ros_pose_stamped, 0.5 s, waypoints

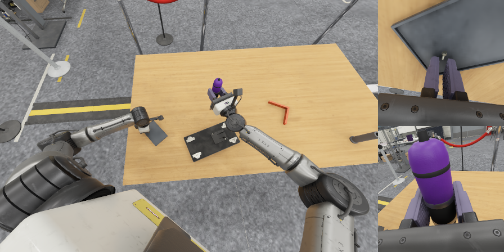R 562 133 1049, 50 87 2, 87 -50 0, 36. L 281 401 783, -11 11 -99, -70 -71 0, 10. Base. Head 34 68. Camera 207 31 1514, 30 20 -93, 56 -83 0
right_pose: {position: {x: 0.5617, y: 0.1331, z: 1.0492}, orientation: {x: -0.604, y: -0.351, z: -0.619, w: 0.359}}
right_gripper: {position: 0.0360}
left_pose: {position: {x: 0.2808, y: 0.4011, z: 0.7828}, orientation: {x: -0.922, y: 0.379, z: 0.071, w: 0.031}}
left_gripper: {position: 0.0102}
base: {forward: 0.0000, left: 0.0000, turn_left: 0.000}
head: {pan: 0.592, tilt: 1.195}

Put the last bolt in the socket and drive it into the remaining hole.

right_pose: {position: {x: 0.5615, y: 0.1326, z: 1.0502}, orientation: {x: -0.605, y: -0.348, z: -0.621, w: 0.356}}
right_gripper: {position: 0.0004}
left_pose: {position: {x: 0.2821, y: 0.4009, z: 0.7763}, orientation: {x: -0.922, y: 0.379, z: 0.070, w: 0.032}}
base: {forward: -0.0001, left: 0.0000, turn_left: 0.000}
head: {pan: 0.589, tilt: 1.195}
